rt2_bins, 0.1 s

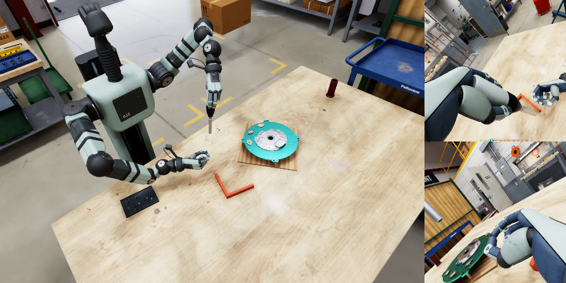R 499 129 132, -2 100 2, 99 2 10, 0, tips 15 35 90, 16 46 91, 6 37 53, -8 36 46. L 474 190 352, 1 -21 -98, -87 48 -11, 27, tips 12 -19 105, 19 -59 105, 5 -59 105, -9 -36 47. Base. Camera 1116 -308 983, -55 42 -72, 66 75 -7

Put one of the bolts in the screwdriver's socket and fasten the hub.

0 122 134 129 135 133 128 255 128 128 128 128 128 128 128 128 128 128 128 128 128 128 128 128 128 128 217 128 128 128 128 128 128 128 128 128 128 128 128 128 128 128
